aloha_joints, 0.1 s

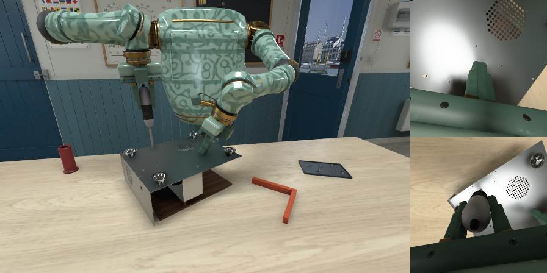R joints 93 53 -92 118 -119 110 20, 375 -218 253, -18 2 -98, -16 99 5, 31. L joints 66 6 -75 66 113 -93 135, 454 -54 121, -26 -38 -89, -81 59 -1, 0. Torso joints 363. Base. Camera 980 -120 364, -93 13 -35, 14 99 -1
[1.147, 0.112, -1.307, 1.152, 1.964, -1.626, 2.349, 0.00, 1.631, 0.921, -1.611, 2.059, -2.078, 1.924, 0.347, 0.28, 0.363, 0.000, 0.000, 0.000]

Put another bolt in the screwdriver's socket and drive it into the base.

[1.135, 0.096, -1.313, 1.118, 1.949, -1.618, 2.331, 0.00, 1.609, 0.945, -1.604, 2.047, -2.064, 1.892, 0.321, 0.19, 0.362, 0.000, 0.000, 0.000]
